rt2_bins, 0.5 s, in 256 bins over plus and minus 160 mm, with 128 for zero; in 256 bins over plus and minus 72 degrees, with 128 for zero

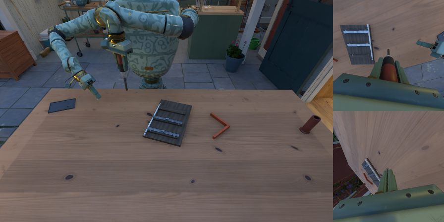R 422 -263 113, 35 58 -73, -49 -55 -67, 2. L 458 -85 317, 0 -1 -100, -51 -86 1, 32. Base. Camera 1135 117 690, -72 0 -69, -1 100 1

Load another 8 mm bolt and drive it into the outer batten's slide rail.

0 135 175 139 110 79 174 255 128 128 128 128 128 128 205 128 128 128
